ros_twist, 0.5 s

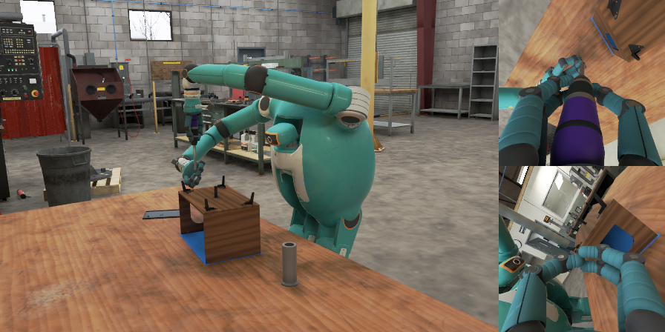R 399 -197 940, 17 99 -2, 56 -11 -82, 0, tips 0 -5 128, 12 4 129, -12 4 130. L 408 -204 1091, 1 -4 -100, 77 64 -2, 21, tips 0 19 144, 12 -20 146, -12 -17 146. Base. Camera 1099 1338 1319, -51 -84 -20, -85 52 -3

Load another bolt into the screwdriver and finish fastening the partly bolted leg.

right_twist: {linear: {x: 0.000, y: 0.001, z: 0.002}, angular: {x: 0.02, y: -0.01, z: 0.00}}
right_gripper: {position: 0.000}
right_thumb: {thumb_x: 0.000, thumb_y: 0.002, thumb_z: -0.002}
right_index: {index_x: 0.000, index_y: -0.003, index_z: 0.000}
right_middle: {middle_x: 0.000, middle_y: -0.001, middle_z: -0.002}
left_twist: {linear: {x: 0.000, y: 0.000, z: 0.000}, angular: {x: 0.00, y: 0.00, z: 0.00}}
left_gripper: {position: 0.006}
left_thumb: {thumb_x: 0.000, thumb_y: 0.000, thumb_z: 0.000}
left_index: {index_x: 0.000, index_y: 0.000, index_z: 0.000}
left_middle: {middle_x: 0.000, middle_y: 0.000, middle_z: 0.000}
cmd_vel: {linear: {x: 0.000, y: 0.000}, angular: {z: 0.000}}
